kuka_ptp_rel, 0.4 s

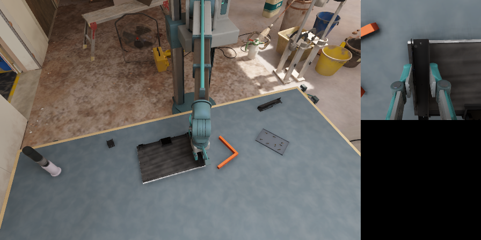R joints 19 81 159 159 1 -81 160, 777 -242 65, 0 2 -100, 2 -100 -2, 23. Torso joints 690. Base. Camera 1178 -421 909, -59 14 -79, 26 96 -3

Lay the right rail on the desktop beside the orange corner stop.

PTP_REL {A1 0.20, A2 -0.95, A3 -5.8, A4 -5.8, A5 -0.45, A6 0.42, A7 -0.13}
GRIP(14.7)
